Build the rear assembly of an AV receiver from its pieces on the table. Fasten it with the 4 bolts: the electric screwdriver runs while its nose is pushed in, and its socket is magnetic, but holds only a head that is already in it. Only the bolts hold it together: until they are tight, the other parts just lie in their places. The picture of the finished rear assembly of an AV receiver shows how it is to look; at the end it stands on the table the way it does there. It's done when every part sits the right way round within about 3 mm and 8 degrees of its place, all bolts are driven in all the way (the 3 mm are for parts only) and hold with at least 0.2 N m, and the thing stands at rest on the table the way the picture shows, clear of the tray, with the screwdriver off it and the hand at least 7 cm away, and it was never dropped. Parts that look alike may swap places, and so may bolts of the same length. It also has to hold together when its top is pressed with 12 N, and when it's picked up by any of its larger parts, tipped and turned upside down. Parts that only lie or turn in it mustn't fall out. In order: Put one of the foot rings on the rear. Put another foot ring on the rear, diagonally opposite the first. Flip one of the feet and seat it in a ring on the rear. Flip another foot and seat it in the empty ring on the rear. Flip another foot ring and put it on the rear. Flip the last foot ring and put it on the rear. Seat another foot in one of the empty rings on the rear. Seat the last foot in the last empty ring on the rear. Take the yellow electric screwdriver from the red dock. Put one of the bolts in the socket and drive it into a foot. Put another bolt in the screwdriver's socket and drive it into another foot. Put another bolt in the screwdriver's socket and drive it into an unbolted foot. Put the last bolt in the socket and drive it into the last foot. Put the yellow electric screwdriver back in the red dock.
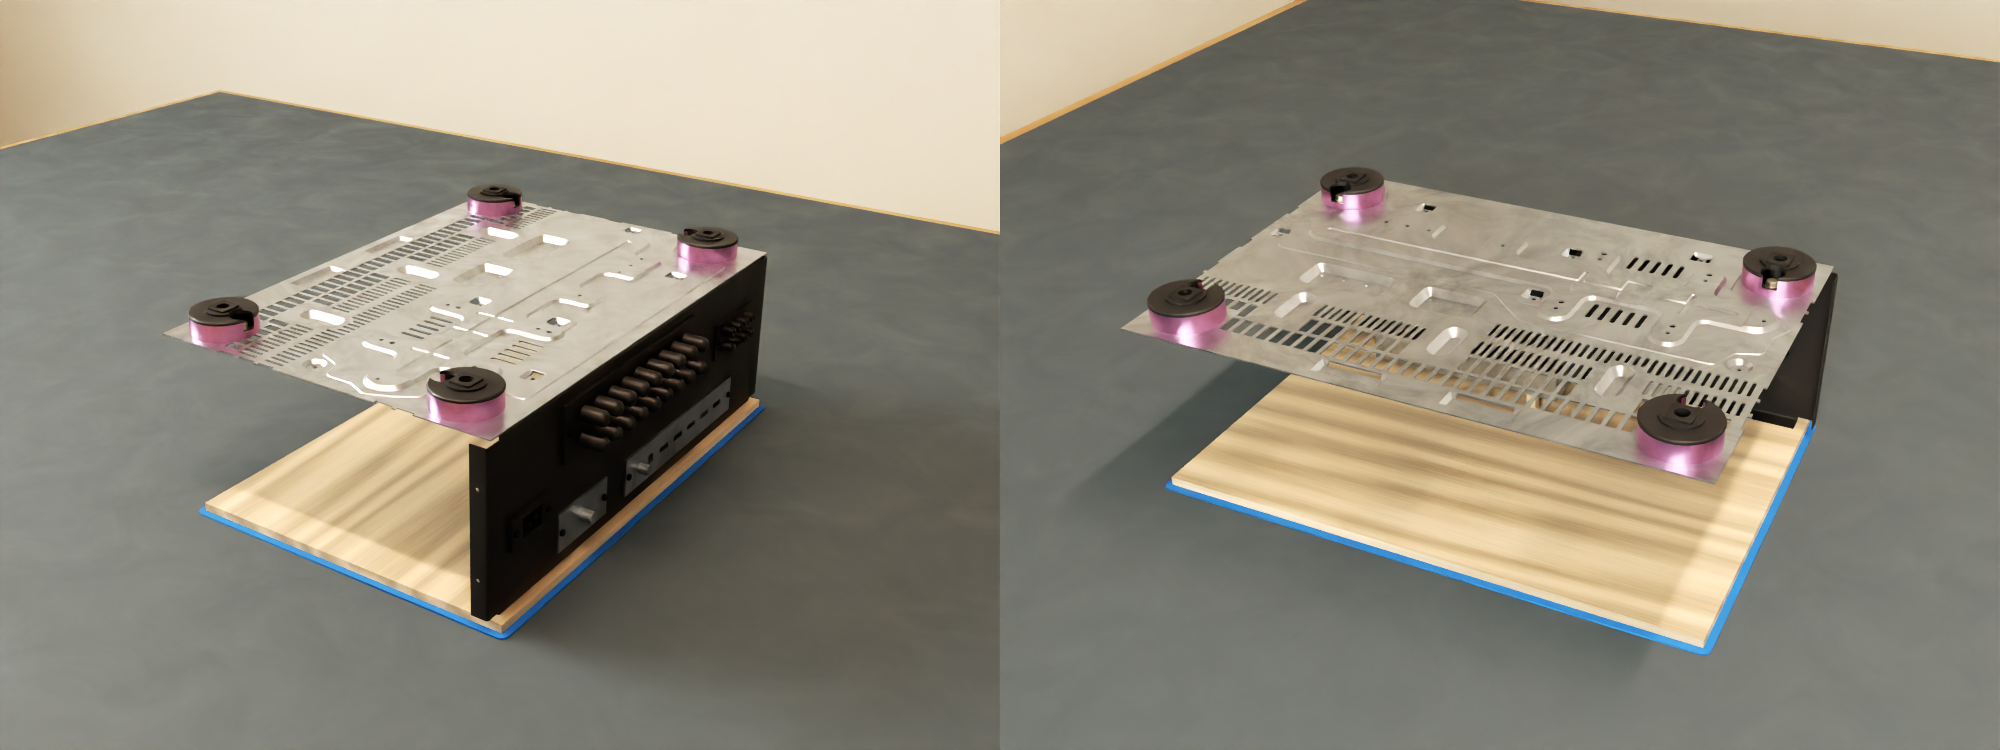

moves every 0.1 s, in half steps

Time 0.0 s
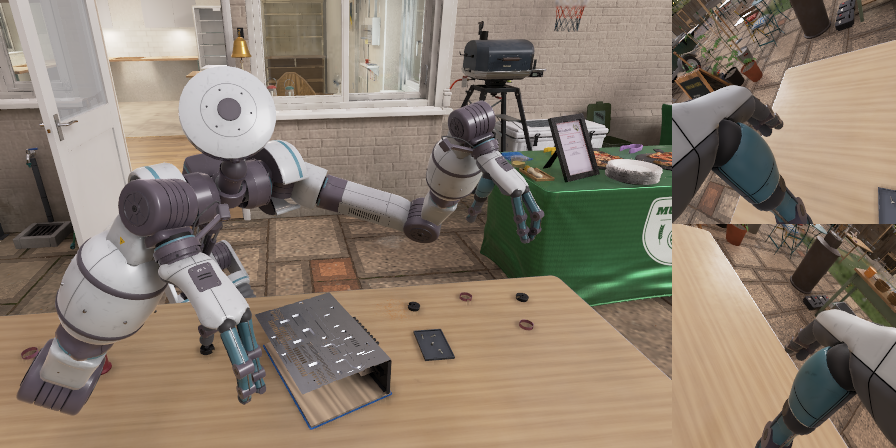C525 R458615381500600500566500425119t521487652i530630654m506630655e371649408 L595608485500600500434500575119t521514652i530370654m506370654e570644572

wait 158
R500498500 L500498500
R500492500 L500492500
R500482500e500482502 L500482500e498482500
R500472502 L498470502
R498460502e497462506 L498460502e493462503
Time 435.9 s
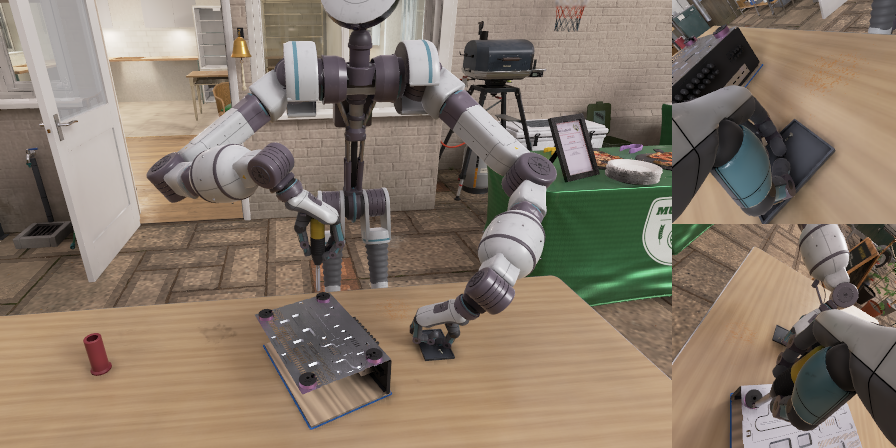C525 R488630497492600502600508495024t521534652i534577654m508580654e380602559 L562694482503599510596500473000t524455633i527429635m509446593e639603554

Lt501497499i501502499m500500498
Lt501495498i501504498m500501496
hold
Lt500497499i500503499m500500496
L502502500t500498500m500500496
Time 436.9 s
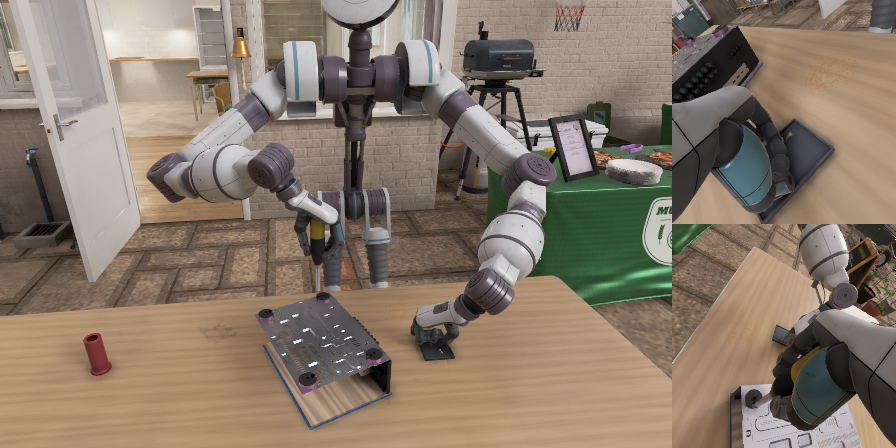C525 R488630497492600502600508495024t521534652i534577654m508580654e380602559 L562694482503599510596500473000t525451631i528433633m509446583e639603554

Rt502531489
hold
Lm500500501
hold
hold
Rt503531490
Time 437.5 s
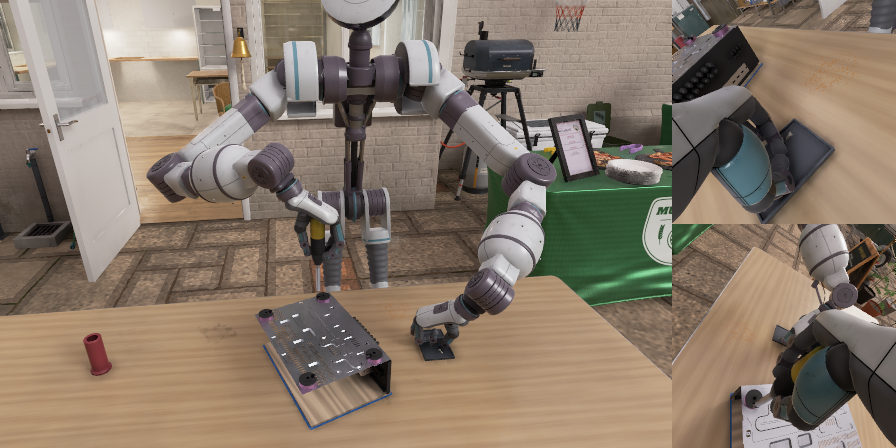C525 R488630497492600502600508495024t520534652i534577654m508580654e380602559 L562694482503599510596500473000t525451631i528433633m509446584e639603554

Le458598554
hold
L503508505t500499500i500501500
hold
hold
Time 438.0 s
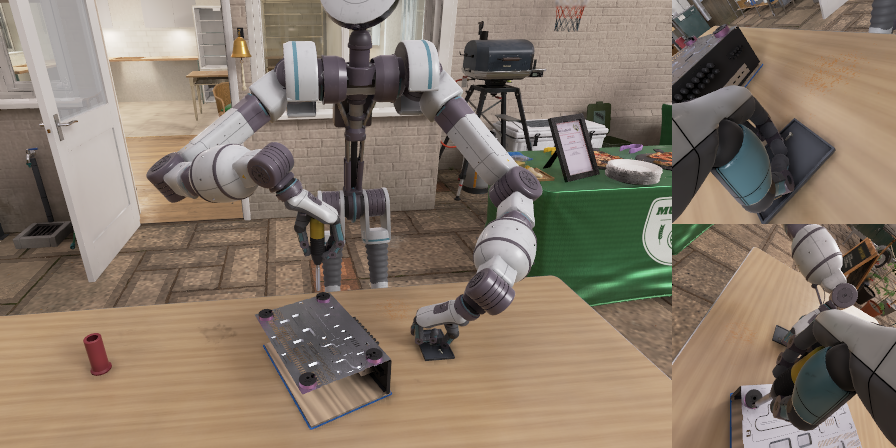C525 R488630497492600501600508495024t520534653i534577654m508580654e380602559 L562694482503599510596500473000t524450631i528433634m509446584e634615560

hold
hold
Rt504531489
hold
Li500501500
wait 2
Le486524512
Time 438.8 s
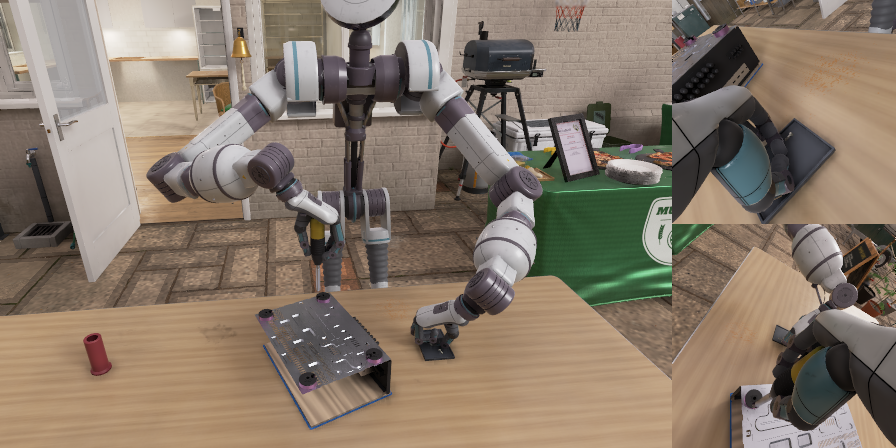C525 R488630496492600502600508495024t520534652i534577654m508580654e380602559 L562694482503599510596500473000t524450632i528433634m509446584e634615560

hold
L500502502
L502496502
L502490502
L500482500t500499500i500501500
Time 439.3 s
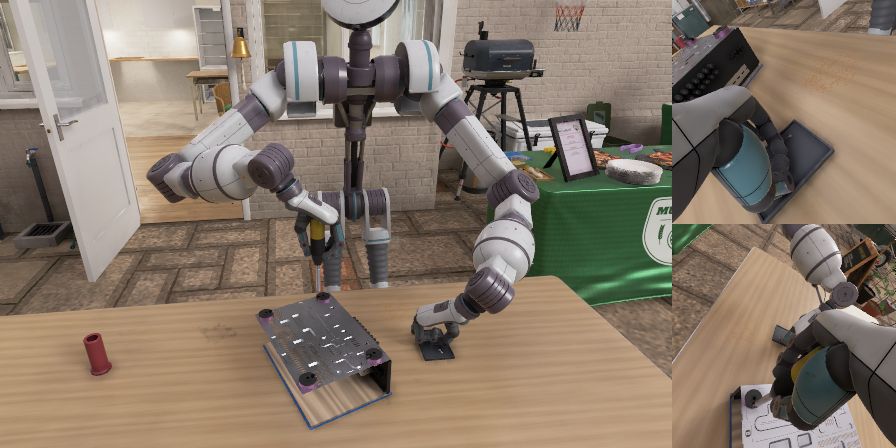C525 R488630496492600502600508495024t520534652i534577654m508580654e380602559 L562694482503599510596500473000t525450632i528434634m509446584e633618562

L500480498
L500486500
L500494502i500502500
Li500502499
Lt500498500
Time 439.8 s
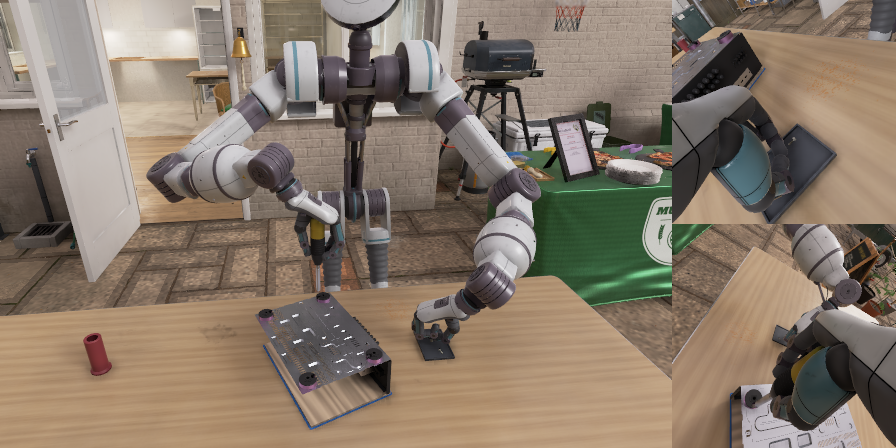C525 R488630496492600502600508495024t520534652i534577654m508580654e380602559 L562691482503599510596500473000t524451632i528434634m509446584e634617562

L500500500
hold
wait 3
L500498502
L500496502498496502500
L501492504493492503500
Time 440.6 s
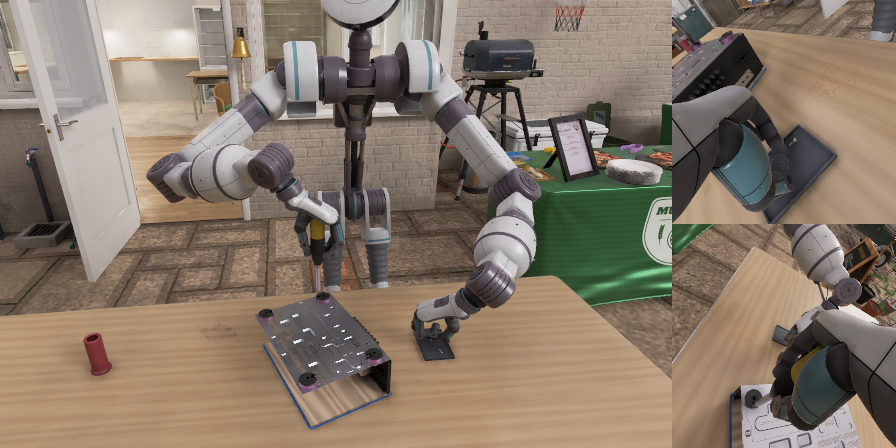C525 R488630496492600502600508495024t520534652i534577654m508580654e380602559 L562690482502600509597500474000t524450632i528434635m509446584e634617562

L503490507489490504500i500503499
L503484509487486506500
L503482509485484505500
L503480509483482505500t500498499
L502482513483482505500
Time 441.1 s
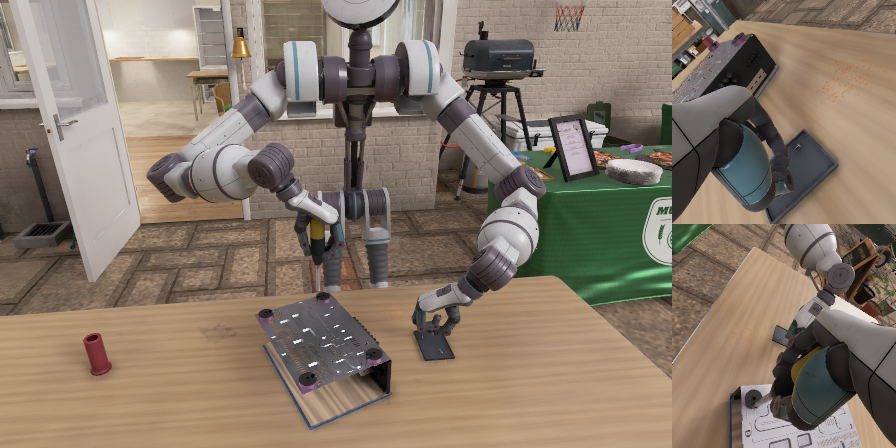C525 R488630496493600502600508495024t520534652i534577654m508580654e380602559 L563686483498600497599501487000t524450633i528434635m509446584e642618572

L502482513483482505500
L502482513483484505500i501503498
L502482511481484505500
L502482511481482505500
L502484513483482503500
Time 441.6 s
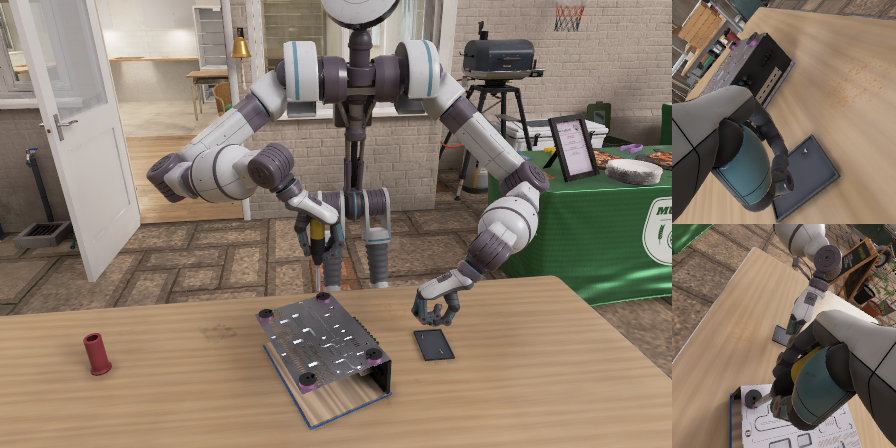C525 R488630496493600502600508495024t520534652i534577654m508580654e380602559 L563681485497598481600504502000t524450633i528434635m509446584e650619584

L502484513483482503500
L500484512481484503500
L500486514482484501500
L500484512482484501500
L500484512484482501500
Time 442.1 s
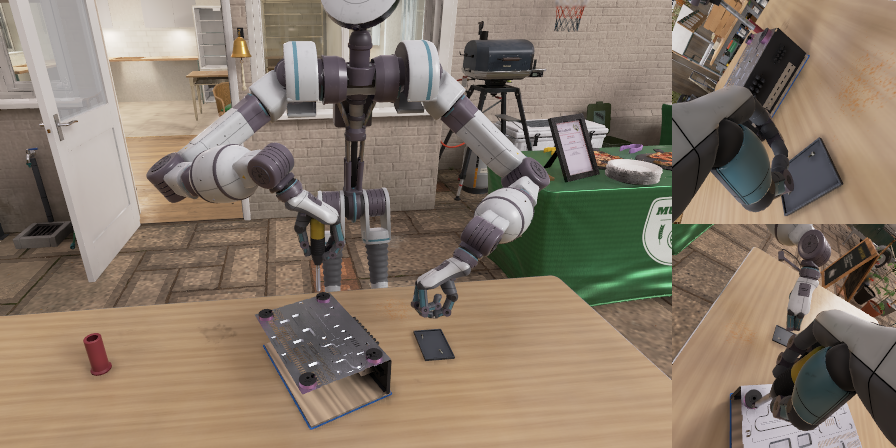C525 R488630496493600502600508495024t520534652i534577654m508580654e380602559 L563677487499594466599506516000t524450633i528434635m509446584e656619595

L500486514484484499500
L500486514482484499500
L500486514482484499500t501498499
L499488516484484499500
L498488514484484497500
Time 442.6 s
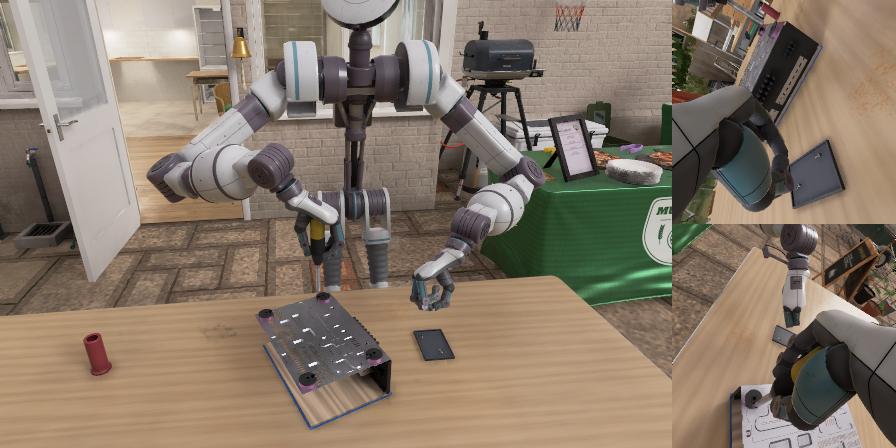C525 R488630496493600502600508495024t520534652i534577654m508580654e380602559 L563673490506589454595509528000t524450633i528434635m509446584e657621606

L500488514483484495500
L498488514483484495500
L500488514485484495500
L500488514484484497500
L497490516485484495500
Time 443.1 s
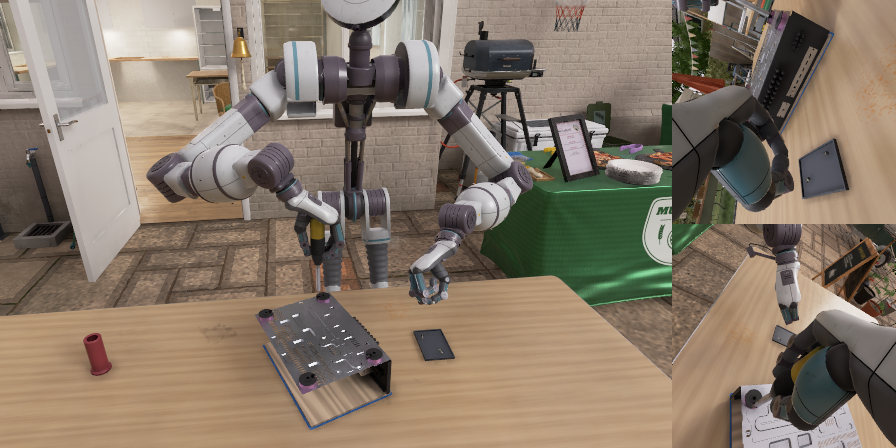C525 R488630496493600502600508495024t520534652i534577654m508580654e380602559 L563670493514582445592510539000t524450633i528434635m509446584e653628617

L497492516485484495500
L499490516485484493500
Ri497484495 L499492516485484493500
L497492516485484493500
L499494516485484491500
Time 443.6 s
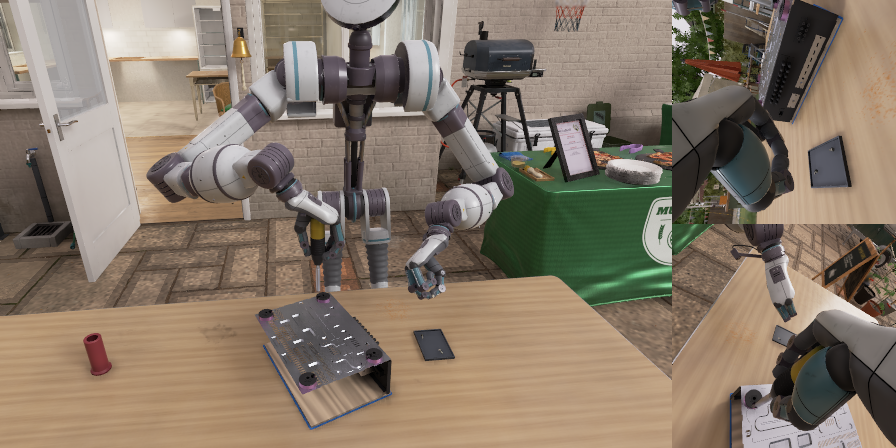C525 R488630496493600502600508495024t520534652i534577654m508580654e380602559 L564667497526573437586512550000t524450633i528435635m509446584e643637630

Ri497484494 L499492516485486491500
L499492516487486492500
L497494516487486492500
L497496516487484492500
L497498516487484492500
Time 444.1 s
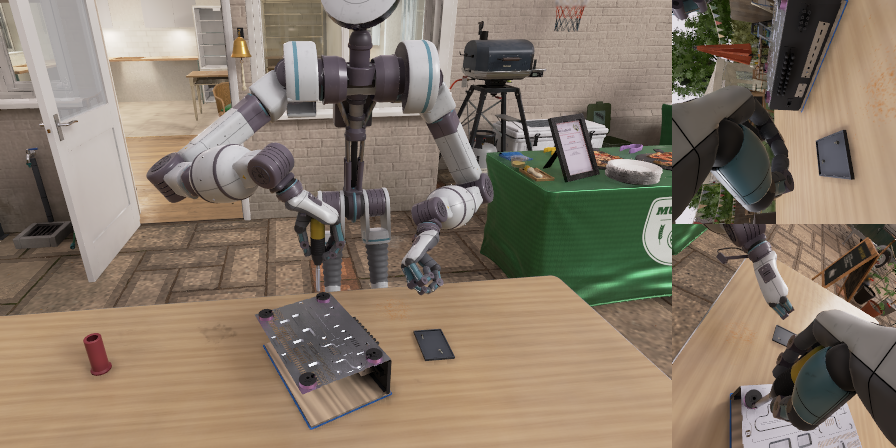C525 R488630496492600502600508495024t520534652i534577654m508580654e380602559 L564665500538565434580513558000t524450633i528435635m509446584e631645641

L497496516487486492500
L498496514487486492500
L500496514488486490500
L497498516488484490500
R504490501 L497496516490486490500
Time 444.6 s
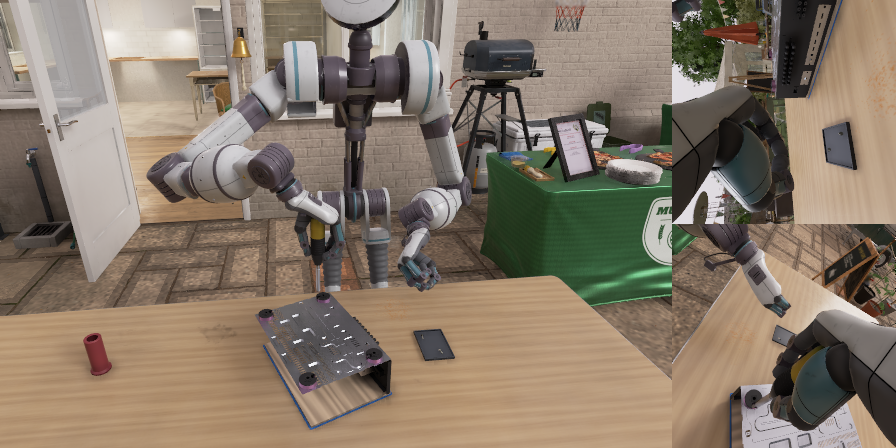C525 R488630496492600502600508495024t520534652i534577654m508580654e380602559 L564664504550555433574514566000t524450633i528435635m509446584e615651653

R510480500502500502500 L497498516489486492500
R520458503501500504500 L500496514490486490500
R530442503503500505500t505531489 L500500514490486490500
R544422506503500505500 L500498514490486490500
R555412510503500507500 L500500514490486490500
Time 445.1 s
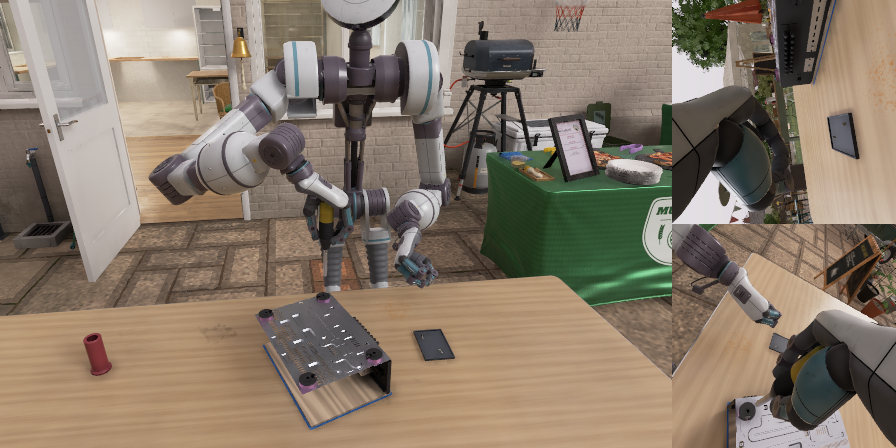C525 R495617497489599504599511495024t521534652i534577654m508580654e385601551 L564662508563544436566515574000t524450633i528435635m509446584e598654662

R571406512503500509500 L500502514492486490500e440504530
R579410512505500509500 L500500514492486488500e456502521
R587420513505500507500t504531490 L500502514492486490500e467500516
R593428514505500507500 L500500514490488490500e471500513
R600440518505500507500 L500500514492488490500e476500510
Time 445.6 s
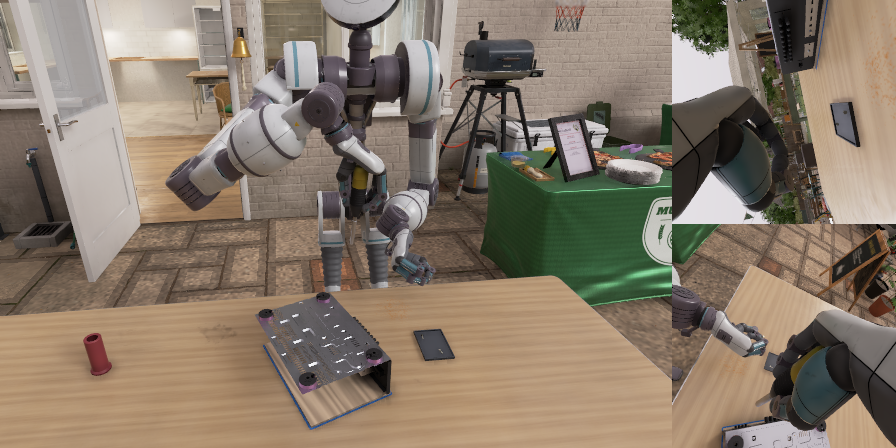C525 R515597501482598507598518495024t521534653i534577654m508580654e405596529 L565662511573534441558515580000t524450633i528435634m509446584e587654668

R606454519505500507500 L500502514492486488500e481500507
R610470519503500507500e599466434 L500500512492486488500e486500500
R612486520503498507500e584452440 L498502514494488489500e492502499
R610508519503500507500t503531489 L500504514494488489500e496502497
R608520519503500505500 L500500512492486488500e499504492
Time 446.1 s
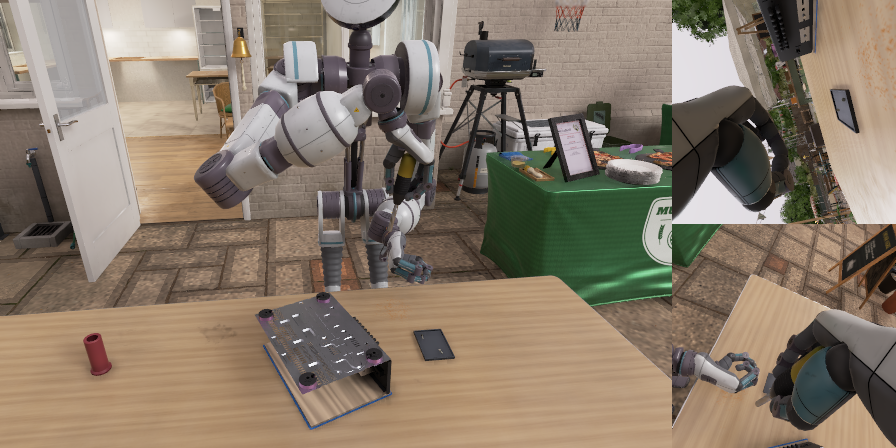C525 R539593505476596510597525496024t521534653i534577654m508580654e430588513 L565662515581524447551515585000t525450633i528435634m509446584e584655668

R606538519503500505500 L500502512494488489500e504504489
R601550516503500505500 L500502510495490491500e511504486
R593564516503500505500 L501500506495492493500e515502484
R585576515503500505500 L499500504497494495500e517502483
R576586516503500507500 L499500504
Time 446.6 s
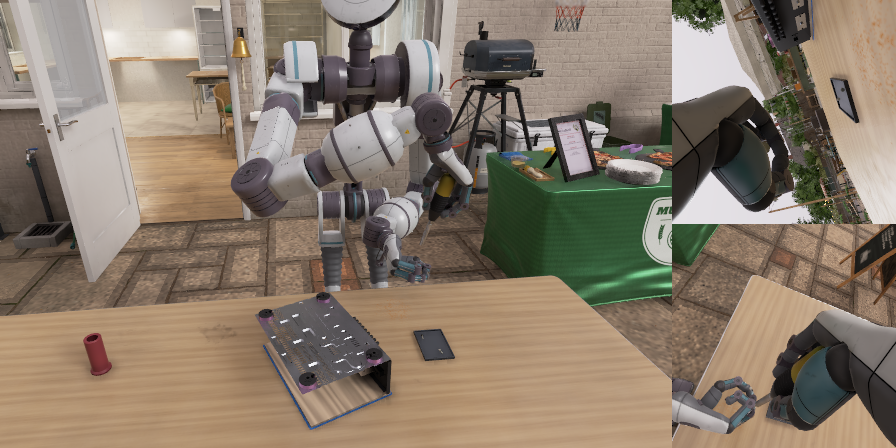C525 R565608510469594514595531498024t520534652i534577654m508580654e453593510 L565662517587515453545516588000t525450633i528435634m509446584e587655665

R565590511503500505500 L500500502
R551584511501500504500
R535574506502500502500
R522552504
R510538502500500500500
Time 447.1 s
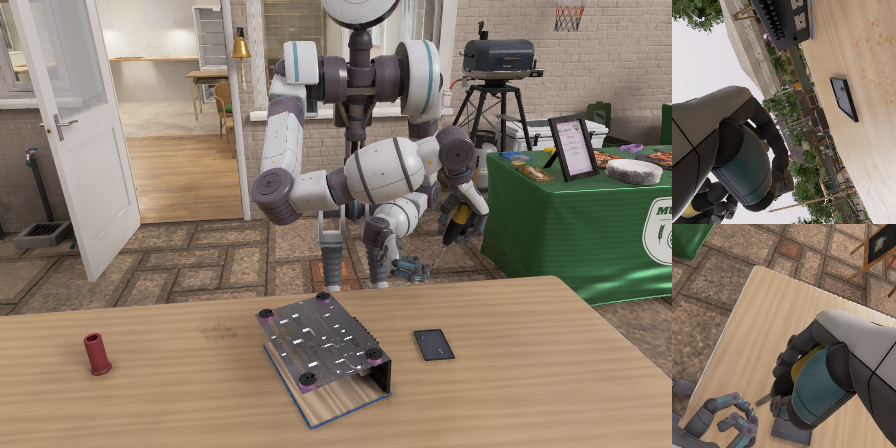C525 R576626512465592516594535498024t520534652i534577654m508580654e463600513 L565662517587516453545516588000t525450633i528435634m509446584e587655664

R504520501
hold
R500502500
hold
hold
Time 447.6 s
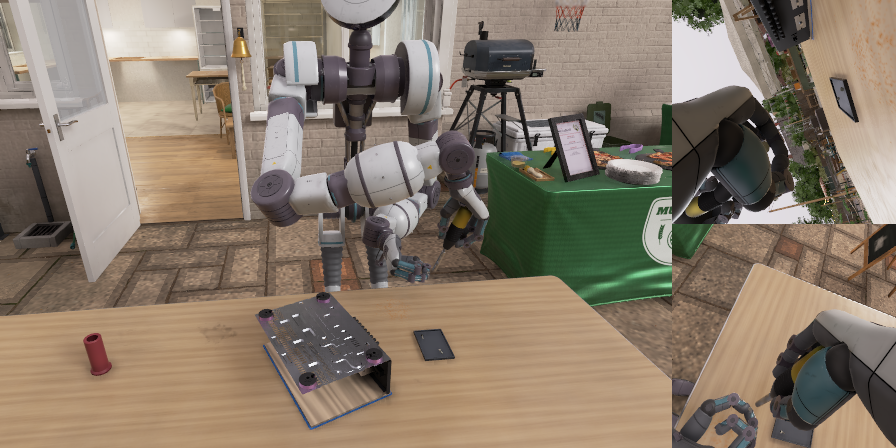C525 R576628512465592516594535498024t520534652i534577654m508580654e463601513 L565662517587516453545515588000t525450633i528435634m509446584e587655664

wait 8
R497498504
R493500505
R488502508
R486502510
R488504508
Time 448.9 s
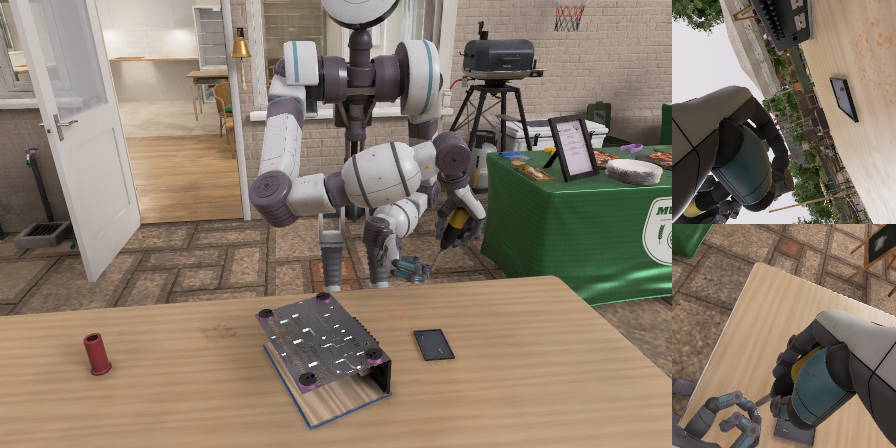C525 R574629513465593516594535498024t520534652i534577654m508580654e461602514 L565662517587516453545515588000t525450633i528435634m509446584e587655664

R493506505
R497506504
R500504502
hold
hold
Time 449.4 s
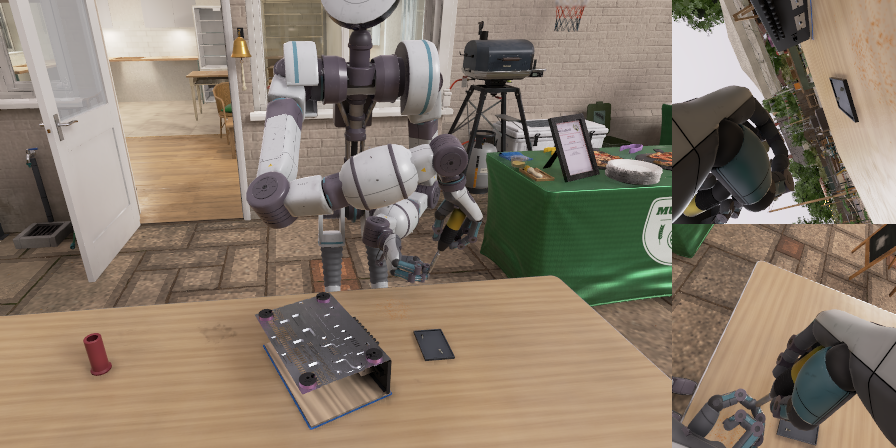C525 R573631514465592516594535498024t520534652i534577654m508580654e460603515 L565662517587516453545516588000t525450633i528435634m509446584e587655664

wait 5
R500498500
hold
hold
R500500498
hold
R500498500
hold
R500498500
hold
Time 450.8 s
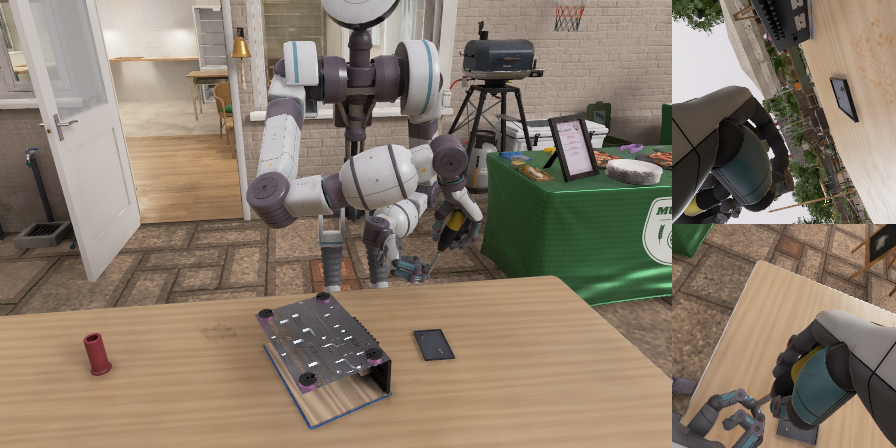C525 R573631514465593516594535498024t520534652i534577654m508580654e460603515 L565662517587516453545516588000t525450633i528435634m509446584e587655664

hold
hold
R502498500
R502500500
hold
R500498500
